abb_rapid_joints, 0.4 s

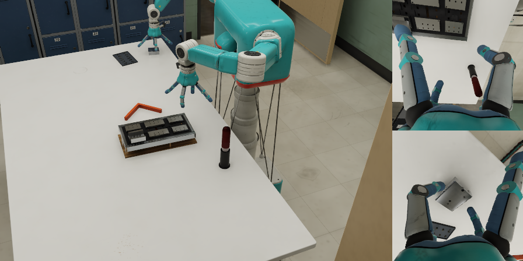R joints 74 91 -121 86 -66 41 90, 340 -616 41, 0 0 -100, 11 99 0, 63, tips 0 -39 124, 97 0 108, 0 38 123, -96 0 109. L joints 90 78 -81 124 -79 82 -63, 380 282 255, 0 1 -100, -59 -81 -1, 94, tips 0 53 123, 92 0 112, 0 -54 123, -96 0 109. Torso joints 453. Base. Camera 759 1718 1233, -22 -76 -61, -96 27 1
T_ROB_R: MoveAbsJ [73.9,91.2,-121.2,85.6,-65.6,40.6,90.3], vmax, fine, tool0;
T_ROB_R: g_MoveTo 63.2;
T_ROB_R: Set_thumb [0.0,-38.8,123.6];
T_ROB_R: Set_index [96.5,0.0,108.3];
T_ROB_R: Set_middle [0.0,37.7,123.4];
T_ROB_R: Set_ring [-95.7,0.0,109.1];
T_ROB_L: MoveAbsJ [89.6,78.1,-80.9,123.6,-78.9,81.8,-63.1], vmax, fine, tool0;
T_ROB_L: g_MoveTo 93.9;
T_ROB_L: Set_thumb [0.0,53.3,123.4];
T_ROB_L: Set_index [91.9,0.0,112.3];
T_ROB_L: Set_middle [0.0,-54.0,123.4];
T_ROB_L: Set_ring [-96.1,0.0,108.6];
Set_torso [453.1];
Set_base [0.0,0.0,0.0];

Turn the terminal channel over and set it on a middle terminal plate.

T_ROB_R: MoveAbsJ [71.2,89.1,-121.0,84.0,-64.6,38.2,89.7], vmax, fine, tool0;
T_ROB_R: g_MoveTo 64.5;
T_ROB_R: Set_thumb [0.0,-38.6,123.1];
T_ROB_R: Set_index [96.4,0.0,108.3];
T_ROB_R: Set_middle [0.0,39.5,123.1];
T_ROB_R: Set_ring [-96.3,0.0,108.8];
T_ROB_L: g_MoveTo 93.8;
T_ROB_L: Set_thumb [0.0,53.1,123.3];
T_ROB_L: Set_index [95.3,0.0,109.1];
T_ROB_L: Set_middle [0.0,-53.7,123.4];
T_ROB_L: Set_ring [-96.2,0.0,108.5];
Set_base [-0.1,0.0,0.0];
